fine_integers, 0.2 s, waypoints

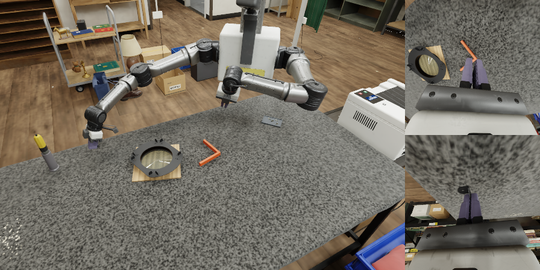R 604 -678 75, 26 -22 -94, 66 75 0, 1. L 390 -60 289, -32 -19 -93, -4 98 -19, 6. Base. Camera 1390 68 942, -74 -17 -65, -23 97 0
60371,-67810,7458,9999,26293,-1688,126,38972,-6000,28874,85,-28023,2761,612,0,0,0

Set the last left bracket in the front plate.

60422,-67723,8158,10005,26298,-1692,456,38955,-5964,28872,76,-28025,2744,806,-6,-6,0
